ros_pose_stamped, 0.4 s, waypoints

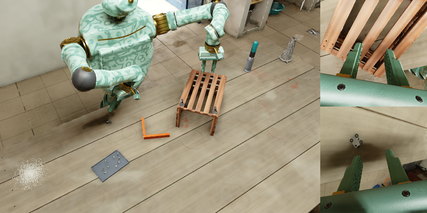R 323 -174 108, 2 -61 -79, 50 -68 54, 39. L 462 298 249, 1 0 -100, -50 -86 0, 37. Base. Camera 1195 -448 1038, -59 37 -72, 53 85 1
right_pose: {position: {x: 0.3230, y: -0.1736, z: 0.1075}, orientation: {x: 0.912, y: 0.249, z: -0.076, w: 0.316}}
right_gripper: {position: 0.0386}
left_pose: {position: {x: 0.4617, y: 0.2983, z: 0.2491}, orientation: {x: 0.965, y: -0.261, z: 0.006, w: 0.000}}
left_gripper: {position: 0.0368}
base: {forward: 0.0000, left: 0.0000, turn_left: 0.000}

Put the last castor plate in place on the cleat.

right_pose: {position: {x: 0.3078, y: -0.1583, z: 0.0639}, orientation: {x: 0.811, y: 0.445, z: -0.174, w: 0.337}}
right_gripper: {position: 0.0364}
left_pose: {position: {x: 0.4044, y: 0.3248, z: 0.2511}, orientation: {x: 0.965, y: -0.261, z: -0.003, w: -0.002}}
left_gripper: {position: 0.0414}
base: {forward: 0.0000, left: -0.0001, turn_left: 0.000}
